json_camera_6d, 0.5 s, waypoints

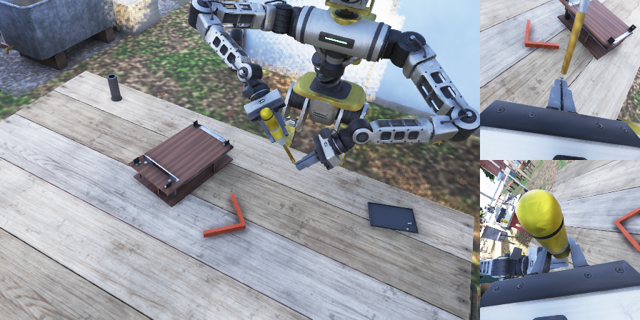R 112 -72 1029, 40 90 -17, -88 43 21, 33. L 191 17 1129, -78 48 40, -7 -70 71, 2. Base. Camera 921, 6 -71 -70
{"right": {"position": [0.112, -0.072, 1.029], "rotation": [-0.260, -0.063, -0.964, -0.880, 0.425, 0.210], "gripper": 0.033}, "left": {"position": [0.191, 0.017, 1.129], "rotation": [-0.624, -0.526, -0.578, -0.070, -0.699, 0.712], "gripper": 0.002}, "base": [0.000, 0.000, 0.000]}

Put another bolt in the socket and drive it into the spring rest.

{"right": {"position": [0.114, -0.070, 1.032], "rotation": [-0.260, -0.064, -0.964, -0.881, 0.424, 0.209], "gripper": 0.024}, "left": {"position": [0.192, 0.016, 1.128], "rotation": [-0.625, -0.526, -0.578, -0.070, -0.699, 0.712], "gripper": 0.000}, "base": [0.000, 0.000, 0.000]}
